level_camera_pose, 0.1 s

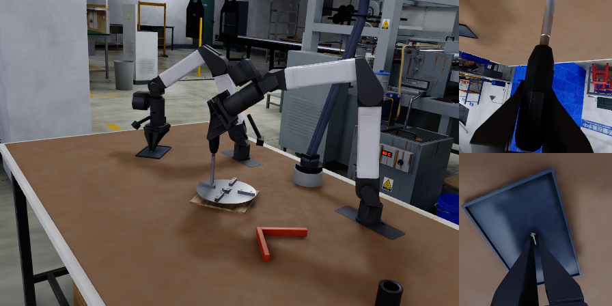R -272 516 1563, 0 100 1, -95 0 33, 9. L -29 344 1195, -78 60 19, -25 -1 -97, 29. Camera 531, 2 31 95, 100 -6 0
R432629641500600501405500533009 L493586549422560519475499403029

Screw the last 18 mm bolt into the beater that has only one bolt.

R432629641500600501405500533000 L493586549422560519475499403018
